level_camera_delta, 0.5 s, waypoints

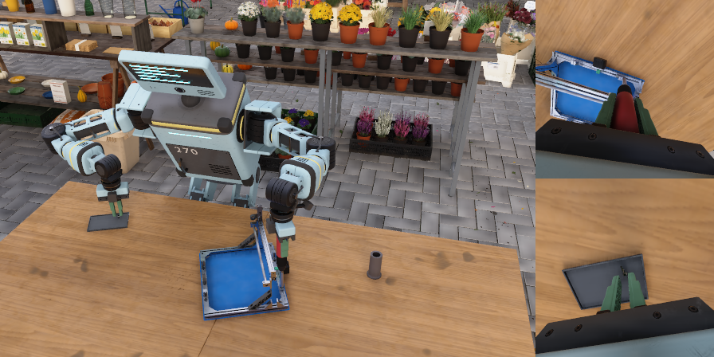R -593 1157 1633, -1 100 2, 98 0 18, 14. L 27 1000 1214, 1 100 4, 24 4 -97, 31. Base. Camera 1190, -1 53 85, 100 2 0

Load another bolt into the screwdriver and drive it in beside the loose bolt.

R500500500 L501510499500500500469
